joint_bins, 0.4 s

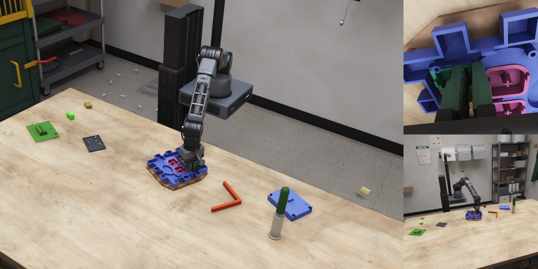R joints 72 57 74 0 49 -46, 237 -532 802, 0 0 -100, -42 -91 0, 8. Torso joints 480. Base. Camera 975 -1846 1964, -39 74 -55, 86 51 8

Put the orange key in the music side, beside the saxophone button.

128 128 128 128 128 128 44 128 128 128 128
